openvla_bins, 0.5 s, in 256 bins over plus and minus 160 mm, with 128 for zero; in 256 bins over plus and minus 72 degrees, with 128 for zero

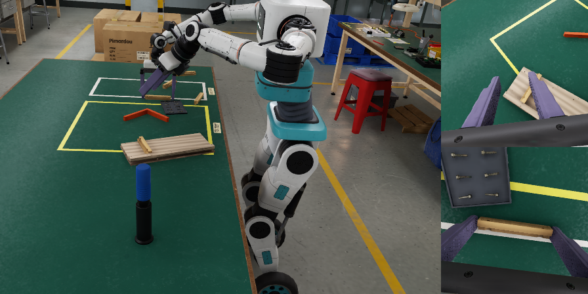R -292 -237 1959, -8 89 45, -99 -4 -10, 126. L -227 -187 1327, -64 52 57, 41 -39 82, 48. Base. Camera 724, 7 -89 -46

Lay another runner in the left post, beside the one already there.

128 126 127 128 128 128 217 129 128 132 129 128 127 96 128 128 128
